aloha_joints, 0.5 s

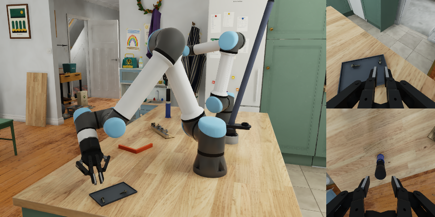R joints -21 -10 110 100 90 -1, 494 -443 275, 1 0 -100, 35 94 0, 50. L joints -36 24 117 133 138 -78, 428 746 67, -53 53 -66, 72 70 0, 15. Camera -58 1540 522, 28 -94 -21, -96 -29 1
[-0.634, 0.427, 2.050, 2.317, 2.401, -1.362, 0.18, -0.366, -0.174, 1.917, 1.745, 1.568, -0.011, 0.59]

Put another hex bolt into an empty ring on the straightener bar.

[-0.656, 0.455, 2.088, 2.417, 2.404, -1.406, 0.18, -0.368, -0.175, 1.918, 1.745, 1.564, -0.014, 0.59]
